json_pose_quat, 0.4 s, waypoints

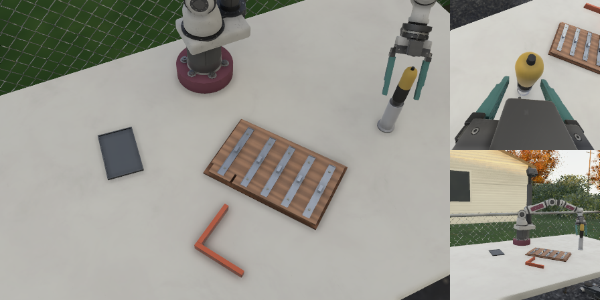R 397 384 139, 50 -36 -79, -59 -81 0, 68. Camera 942 -368 1071, -51 23 -83, 42 91 0
{"arm": {"position": [0.397, 0.384, 0.139], "rotation": [0.100, 0.898, -0.295, 0.311], "gripper": 0.068}}

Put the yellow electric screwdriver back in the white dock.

{"arm": {"position": [0.357, 0.413, 0.157], "rotation": [0.104, 0.898, -0.298, 0.307]}}
